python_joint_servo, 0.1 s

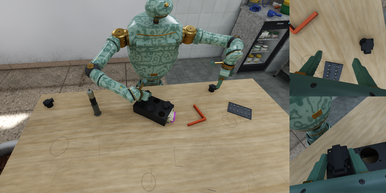R joints 86 38 -85 92 -84 104 -126, 414 -98 109, -63 48 -62, 60 80 0, 49. L joints 87 73 -63 116 136 -128 141, 445 369 178, 0 0 -100, -81 59 0, 71. Torso joints 228. Base. Camera 1100 -197 797, -69 9 -72, 12 99 1
right.servo_j([1.500, 0.666, -1.489, 1.605, -1.463, 1.811, -2.199])
right.gripper.move(0.049)
left.servo_j([1.512, 1.277, -1.103, 2.020, 2.378, -2.233, 2.459])
left.gripper.move(0.071)
torso.move(0.228)
base.move(0.000, 0.000, 0.000)

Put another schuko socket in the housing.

right.servo_j([1.489, 0.664, -1.480, 1.602, -1.471, 1.813, -2.201])
right.gripper.move(0.039)
left.servo_j([1.512, 1.277, -1.103, 2.020, 2.378, -2.233, 2.458])
